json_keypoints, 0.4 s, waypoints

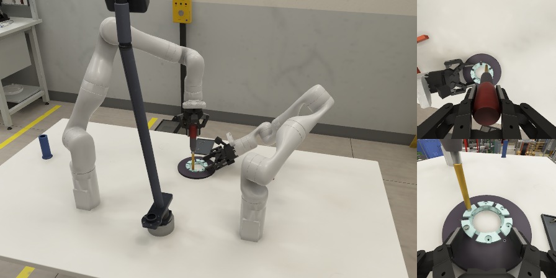R 432 -69 27, -31 83 -46, 94 35 0, 81. L 369 -20 221, 0 1 -100, -34 94 0, 34. Camera -1001 -411 991, 85 20 -49, 24 -97 2
{"right": {"points": [468.3, -168.3, 82.3, 384.3, -86.0, 26.5, 478.8, -51.1, 26.7]}, "left": {"points": [368.9, -20.8, 341.0, 360.0, 5.4, 221.2, 378.3, -45.7, 220.9]}}

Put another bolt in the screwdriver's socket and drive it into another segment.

{"right": {"points": [468.2, -168.7, 76.2, 384.5, -86.1, 20.8, 478.6, -51.5, 20.7]}, "left": {"points": [371.3, -22.4, 341.0, 364.2, -0.8, 221.2, 378.9, -42.5, 220.9]}}
